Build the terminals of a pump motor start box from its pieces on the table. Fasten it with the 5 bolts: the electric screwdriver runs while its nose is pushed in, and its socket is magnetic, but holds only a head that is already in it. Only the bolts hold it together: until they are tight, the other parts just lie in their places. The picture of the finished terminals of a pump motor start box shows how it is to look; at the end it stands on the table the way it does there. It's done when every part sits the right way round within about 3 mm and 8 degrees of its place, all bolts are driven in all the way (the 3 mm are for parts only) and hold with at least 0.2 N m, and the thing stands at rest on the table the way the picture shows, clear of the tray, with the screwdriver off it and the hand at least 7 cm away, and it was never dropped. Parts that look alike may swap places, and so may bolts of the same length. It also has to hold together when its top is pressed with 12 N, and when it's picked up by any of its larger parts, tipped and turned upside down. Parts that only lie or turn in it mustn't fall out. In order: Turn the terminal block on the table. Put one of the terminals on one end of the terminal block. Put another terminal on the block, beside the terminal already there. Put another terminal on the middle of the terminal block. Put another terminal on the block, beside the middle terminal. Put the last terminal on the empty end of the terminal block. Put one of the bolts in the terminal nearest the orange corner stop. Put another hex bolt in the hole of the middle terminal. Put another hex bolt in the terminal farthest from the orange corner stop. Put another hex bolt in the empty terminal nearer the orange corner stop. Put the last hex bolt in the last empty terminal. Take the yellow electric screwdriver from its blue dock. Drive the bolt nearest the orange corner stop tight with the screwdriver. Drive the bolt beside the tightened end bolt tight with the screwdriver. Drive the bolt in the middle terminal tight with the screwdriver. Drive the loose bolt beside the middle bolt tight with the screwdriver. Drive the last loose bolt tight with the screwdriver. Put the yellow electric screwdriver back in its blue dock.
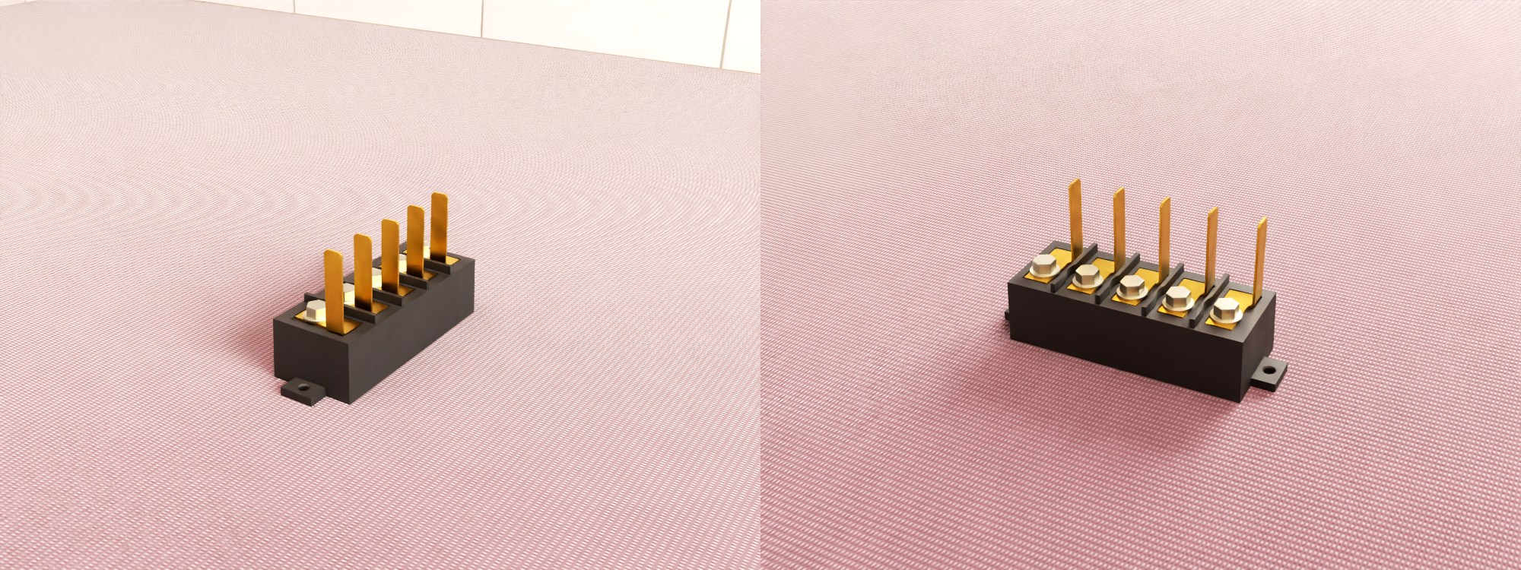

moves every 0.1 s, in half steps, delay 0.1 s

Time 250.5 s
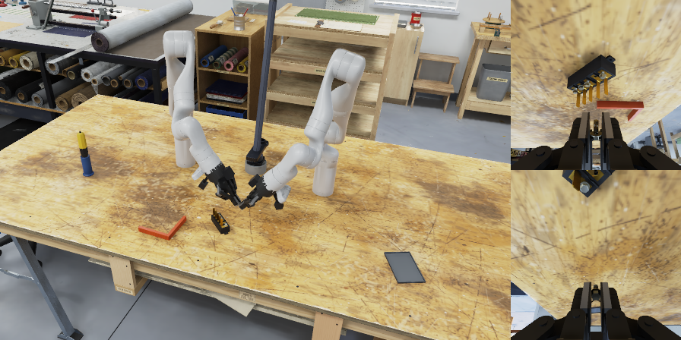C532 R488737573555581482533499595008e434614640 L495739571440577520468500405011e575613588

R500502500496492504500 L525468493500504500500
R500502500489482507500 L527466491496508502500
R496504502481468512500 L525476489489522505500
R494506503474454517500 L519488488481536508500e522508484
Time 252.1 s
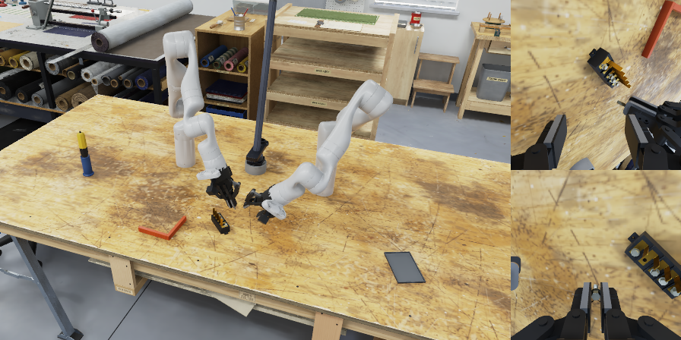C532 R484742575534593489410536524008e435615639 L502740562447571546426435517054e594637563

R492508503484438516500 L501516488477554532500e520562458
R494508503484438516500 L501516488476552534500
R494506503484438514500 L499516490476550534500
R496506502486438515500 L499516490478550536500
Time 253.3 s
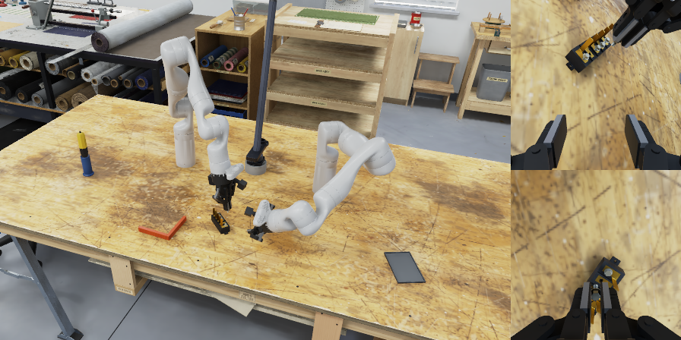C532 R480746577513599496460501408008e433620632 L503749555456559567543448574054e598677544

R494506503497444512500 L501514492484540541500
R494508503499442510500 L499512492486538541500e485566486
R494506503499442510500 L499514492486536541500e489582489
R494510503499440510500 L499514490486534541500
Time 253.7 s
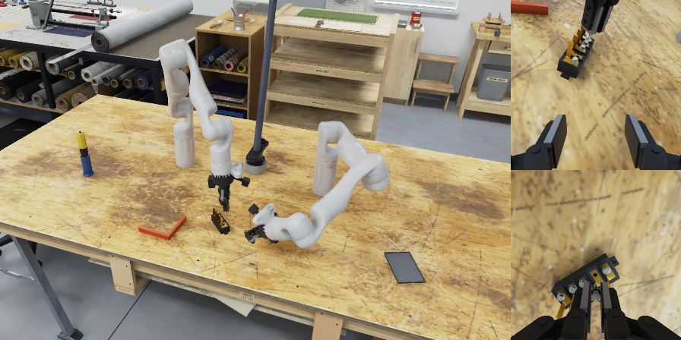C532 R478748578507600498502497400008e432622629 L503752553459554573575475561054e596691541

R496514502499438510500 L499510492488532539500
R494524501501452508500 L501508494493522527500
R496528500501468506500 L498504498497512514500
R498534500502484504500
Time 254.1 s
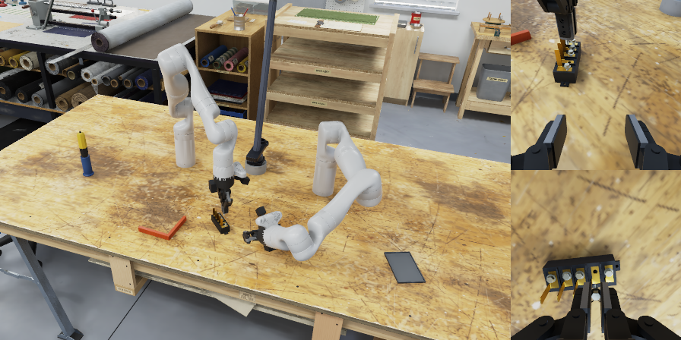C532 R477751578501600499540499408008e432626625 L503754552460550577589499546054e593699540

R502534502 L500502500
R500526502 L502502500500500500500
R500516500
hold
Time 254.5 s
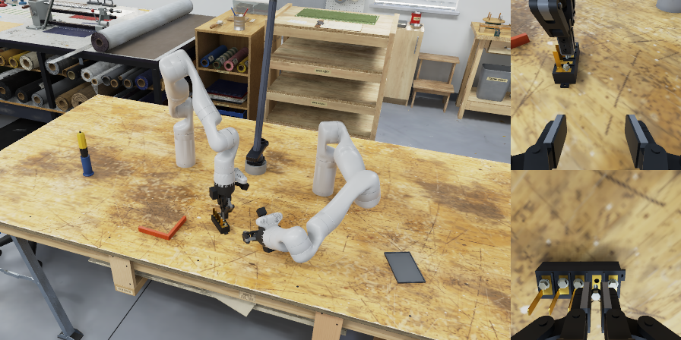C532 R477757578500600499544500410008e433629622 L503754551461550577589500545054e593699540

hold
hold
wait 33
R500502500
hold
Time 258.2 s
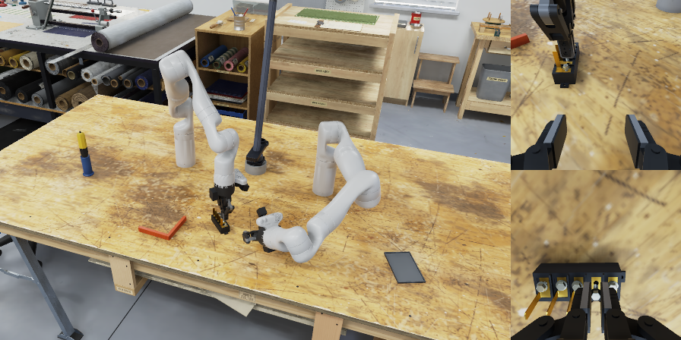C532 R477758578500600499544499410008e433629622 L503754551461550577589500545054e593699540

R500506500
R500506500
R500508500500500498500
R502506500500500498506
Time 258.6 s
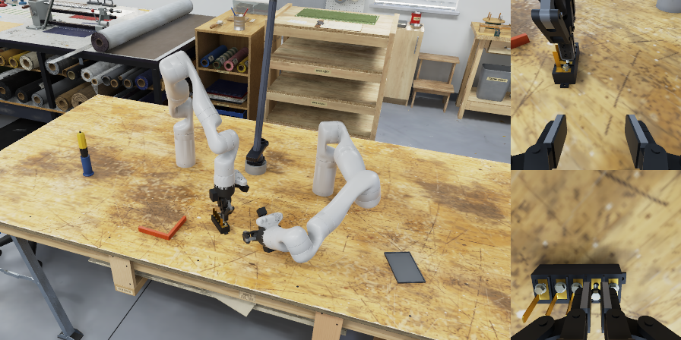C532 R477759578500600499544499410008e433630622 L503754551461550577589500545054e593699540

R500504500500500500500
R502502500
hold
hold
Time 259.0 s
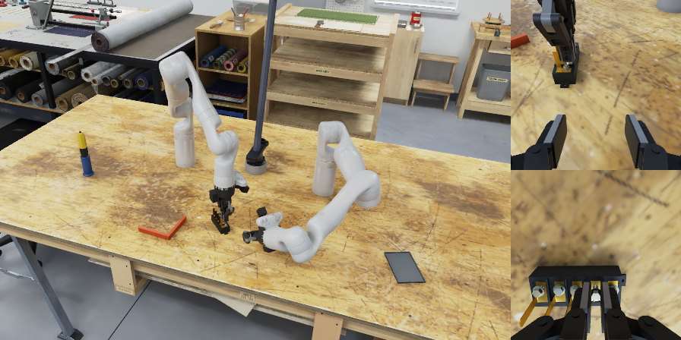C532 R477760578500600499544499410008e434630621 L503754551461550577589500545054e593699540

hold
hold
hold
R500500500
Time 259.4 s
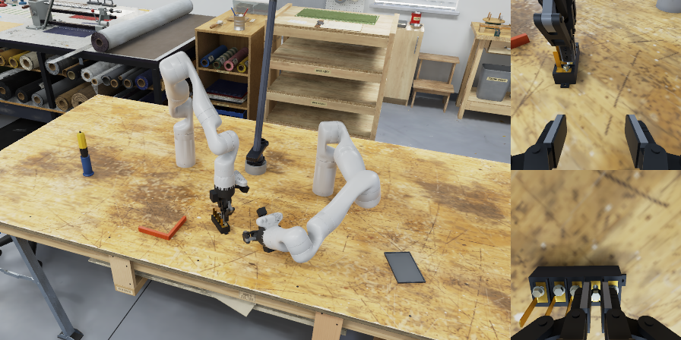C532 R477760578500600499544499410008e434630622 L503754551461550577589500545054e593699540

hold
hold
hold
hold
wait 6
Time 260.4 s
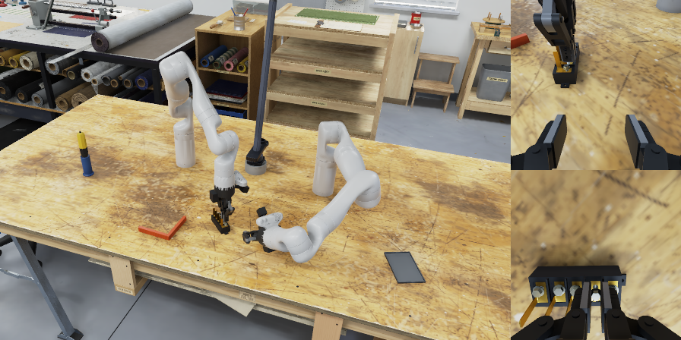C532 R477760578500600499544499410008e434630622 L503754551461550577589500545054e593699540

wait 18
R500500500500500500514
R500500500500500500505
hold
hold
L498500502
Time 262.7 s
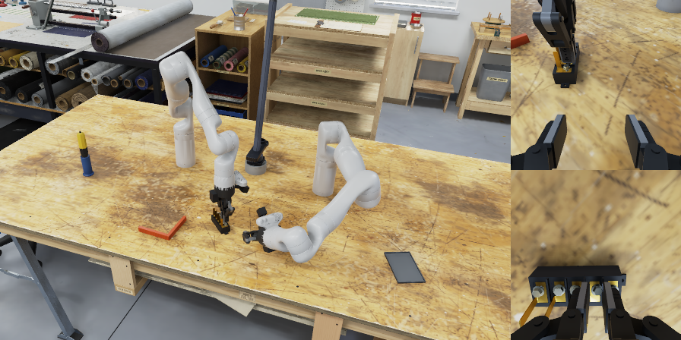C532 R477760578500600499544499410013e434630622 L503754551461550577589500545054e593699540

R500496500 L494502503
R500490502 L485506507
R500478500 L464512516
R498468502 L445518526
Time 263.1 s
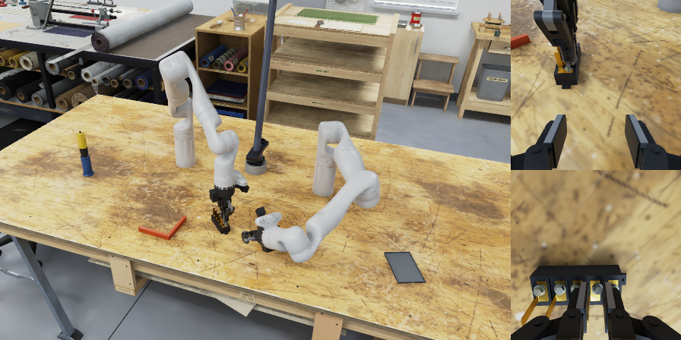C532 R477758578500600499544499410013e433629623 L501755552461550577589500545054e590700540

R498460500 L430522533
R494456503500502500500 L430522531e454520499
R481458512500506500500 L441520526
R464460522500510500500 L458516518
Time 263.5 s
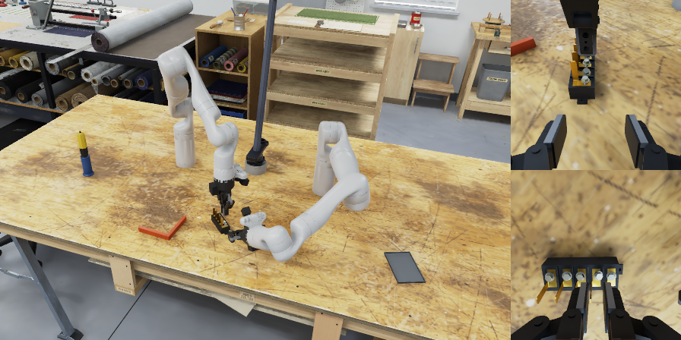C532 R476750579500600499543499410013e431624627 L487759559461550578589500545054e581703540

R444472534500516500500 L479506508
R425478541500522500540e466458553 L492502503
R415480547502526500540
R411478547502526500540
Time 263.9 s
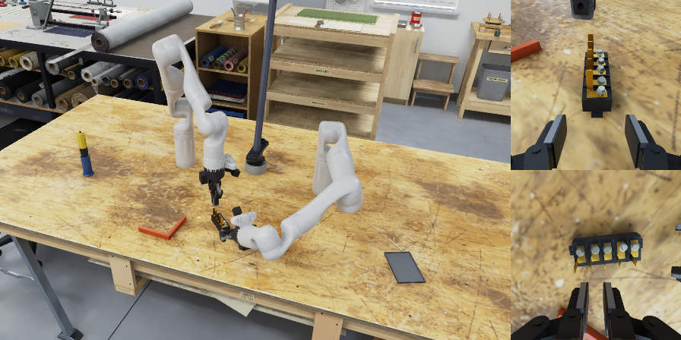C532 R463744587500600499531499405013e424615638 L483761561461550577589500545054e579704540

R408480549502526500538
R409478547500526500500
R410478549500524500500
R412478549500524500500
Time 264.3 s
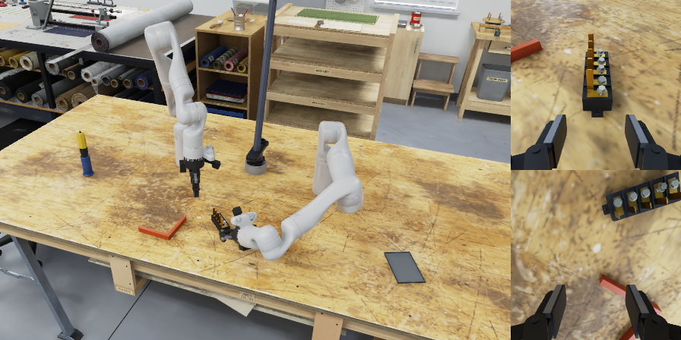C532 R444739597500600499512499401055e415607652 L483761561461550577589500545054e579704540

R412480551502526500500
R412480551502526500500
R412480551502526500500
R412480551500526500500
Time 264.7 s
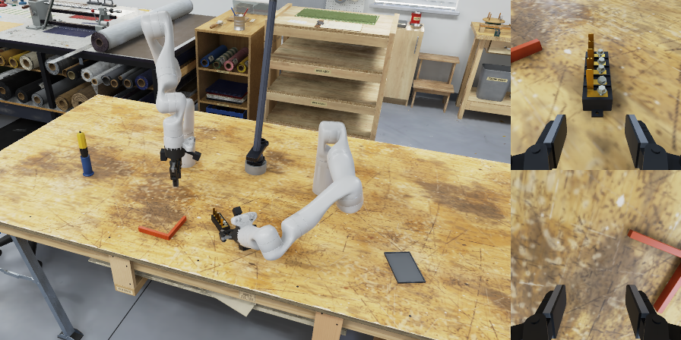C532 R425735608500600499494499400055e411602667 L483761561461550577589500545054e579704540

R412480551500526500500
R412480553502526500500
R412480553502526500500
R412480551502526500500
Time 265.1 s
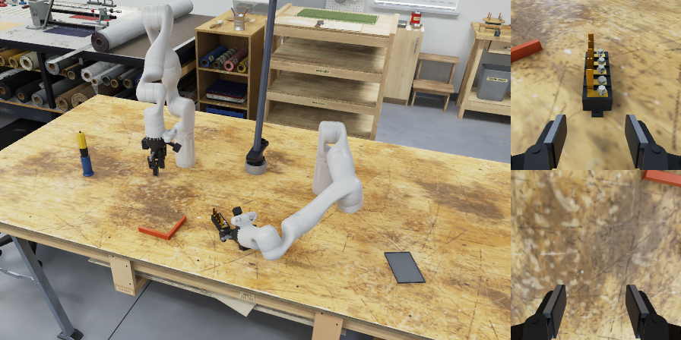C532 R407731619500600499475499403055e411598680 L483761561461550577589500545054e579704540

R412478549500526500500
R414478549500524500500
R414480551502524500500
R412480551502526500500
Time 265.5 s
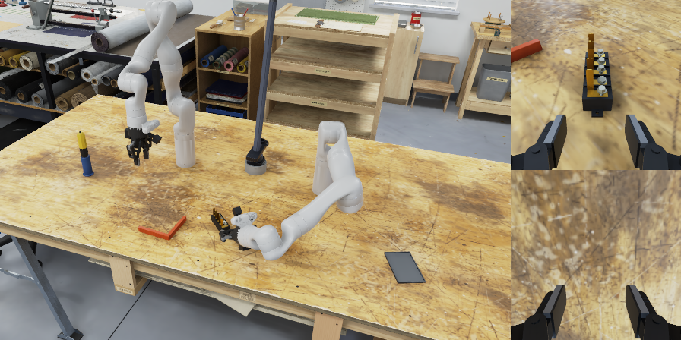C532 R388726630500600499457499410055e413597688 L483761561461550577589500545054e579704540

R412480551502526500500
R412482549500526500500
R412482549500526500500
R412480549502526500500
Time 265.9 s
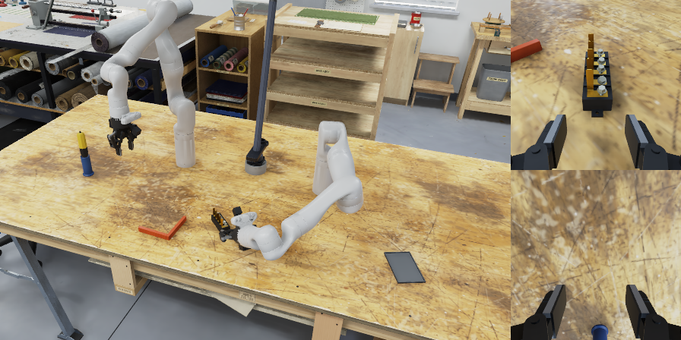C532 R370722641500600499441500419055e411597690 L483761561461550577589500545054e579704540

R414480549502526500500
R412482549502526502500
R412482551500526502500
R412480551500526500500
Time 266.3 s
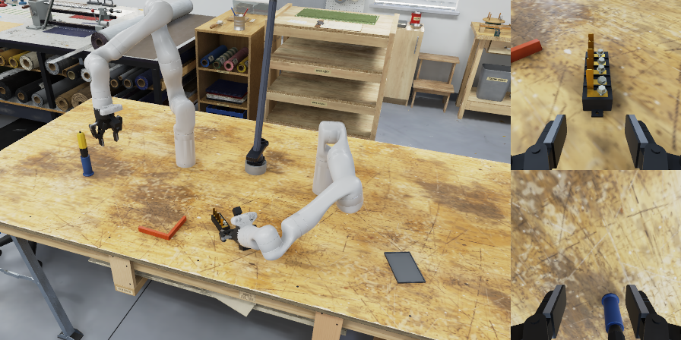C532 R351718651500600500427500432055e406598690 L483761561461550577589500545054e579704540

R412480553500526500500
R412482551502524500500
R414480549502524500500
R423484544500524500500
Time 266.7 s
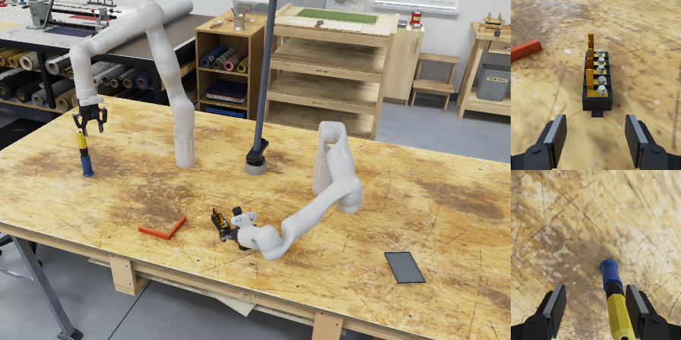C532 R332713663500600500415500447055e397600689 L483761561461550577589500545054e579704540

R438488538500520500500
R453492527500514500500
R472494513
R487498507502504502500
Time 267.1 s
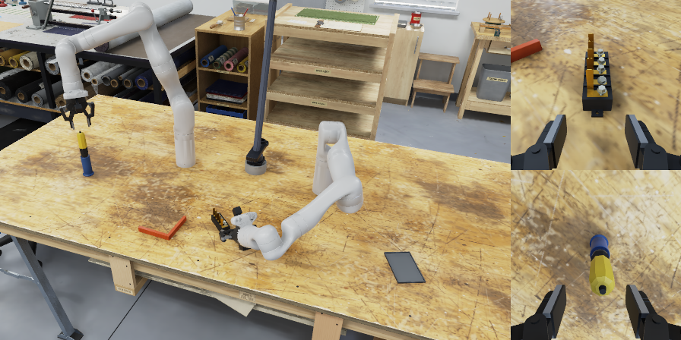C532 R320710670500600500409500459055e391602689 L483761561461550577589500545054e579704540

R496500500
hold
hold
hold
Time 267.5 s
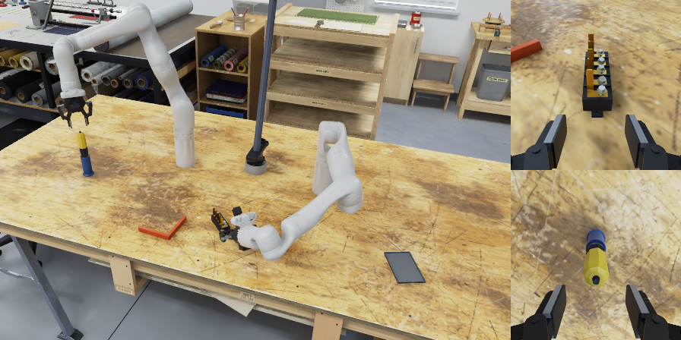C532 R319710670500600500409500459055e391602689 L483761561461550577589500545054e579704540

hold
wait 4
R500500500500498500500
R500502500500496500500 L500502502
R500508502500492500500 L497504506
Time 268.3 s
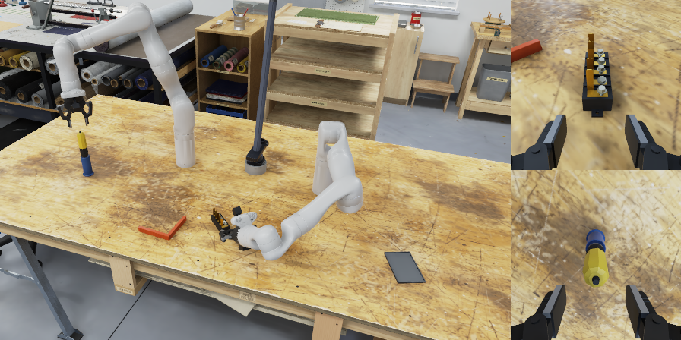C532 R319710670499600500409500458055e391602689 L483761561461550577589500545054e579704540

R500522502500484500500 L495508514
R500536502500478500500 L492512519
R500546500500480500500 L490516523
R500550502500486500500 L489516525
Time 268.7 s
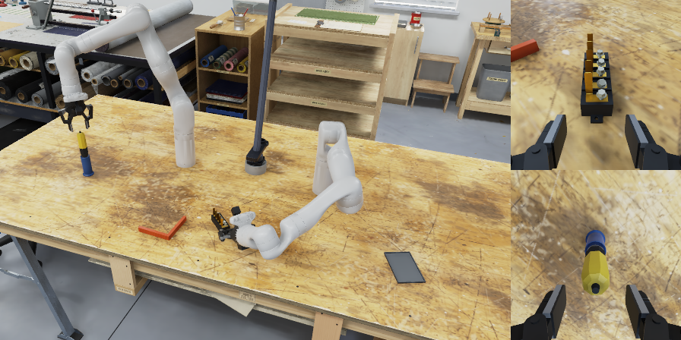C532 R319717671499600500416500446055e388603689 L481763564461550577589500545054e579705540

R500550500500492500500 L489514525
R500548500 L490514523
R500544500 L490512521
R500534500 L490512519
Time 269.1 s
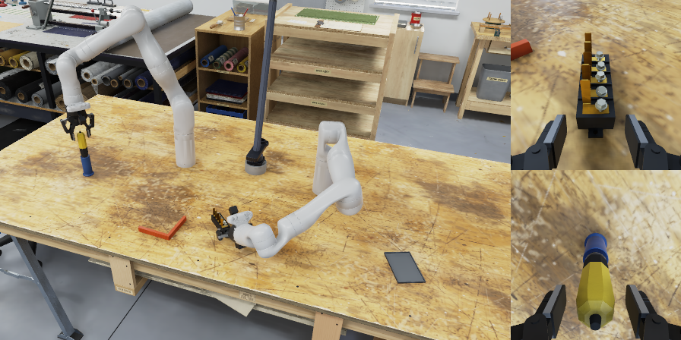C532 R319728671500600501418500443055e383605688 L479767570461550577589500545054e579707540

R500522500 L493508513
R500512500 L495506508
L498502504
hold
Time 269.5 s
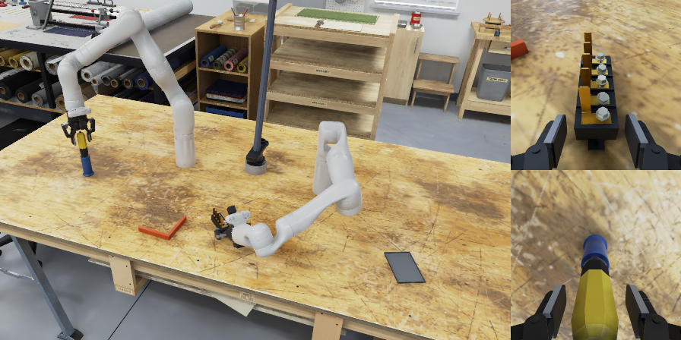C532 R319731671499600500417500444055e382606687 L478768572461550577589500545054e579707540

R500500500500500500460 L500500500500500500460
R500500500500500500460 L500500500500500500460
R500500500500500500460 L500500500500500500460
L500500500500498500490
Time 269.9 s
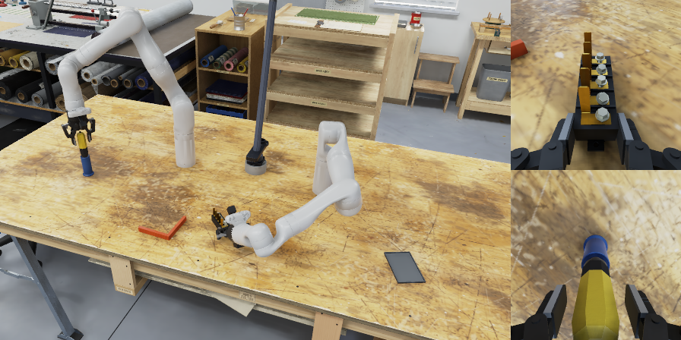C532 R319731671499600500417500444034e382606687 L478768572461550577589500545036e578707540

R500500500500500500466 L500500500500498500490
L500500500500500500490
R500500500
hold
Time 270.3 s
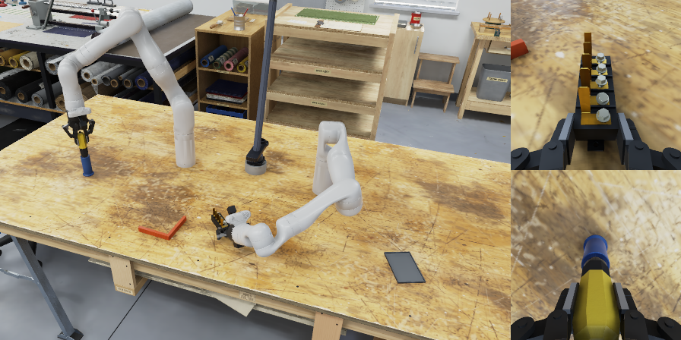C532 R319731671499600500417500444030e382606687 L478768572461550577589500546036e579707540

hold
hold
hold
hold
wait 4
